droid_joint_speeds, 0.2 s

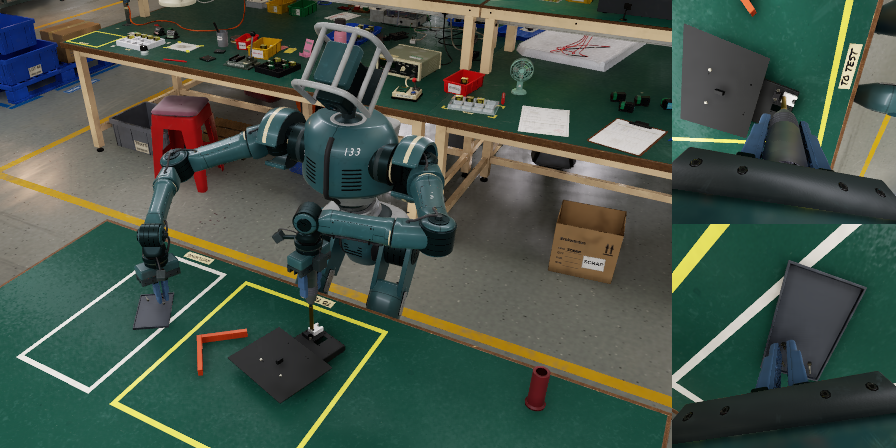R joints 66 55 -79 85 -103 80 -35, 497 -343 30, 1 0 -100, 90 -43 1, 9. L joints 89 34 -86 108 -90 93 -26, 420 101 174, 0 -1 -100, -98 17 0, 37. Torso joints 352. Base. Camera 1550 816 1202, -74 -42 -53, -49 87 -1

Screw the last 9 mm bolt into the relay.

[-0.03, -0.01, -0.01, -0.02, -0.01, -0.03, 0.01, 0.91, 0.00, 0.00, 0.00, 0.00, 0.00, 0.00, 0.00, 1.00, 0.000, 0.000, 0.000, 0.00]
